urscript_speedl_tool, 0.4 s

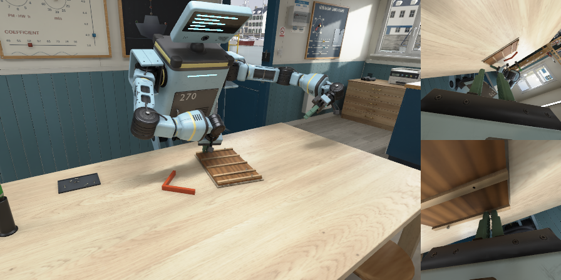R -7 523 1187, -19 82 54, -96 -5 -26, 6. L 516 361 1300, -76 56 -32, -11 -60 -79, 28. Base. Camera 1321, 1 37 93, 100 -3 0

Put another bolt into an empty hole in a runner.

speedl(in_tool([0.005, -0.001, 0.005, 0.00, 0.00, 0.00]), a=5) # right
rq_move(255) # right
speedl(in_tool([0.000, 0.000, 0.000, 0.00, 0.00, 0.00]), a=5) # left
rq_move(190) # left
set_base([0.000, 0.000, 0.000])
